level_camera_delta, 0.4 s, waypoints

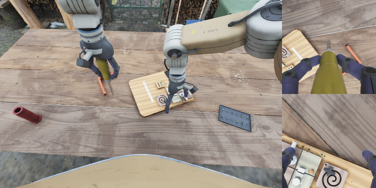R 173 503 275, 20 95 -24, -76 0 -65, 120, tips 0 -69 146, 0 68 147. L -126 325 290, -1 100 0, -98 -1 19, 22, tips 0 19 146, 0 -20 146. Base. Head 0 57. Camera 579, 0 84 54, 100 0 0

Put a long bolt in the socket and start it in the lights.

R499500500500500500500t500500500i500500500 L498499500500500500485t500469484i500543474 B493423467 E497500
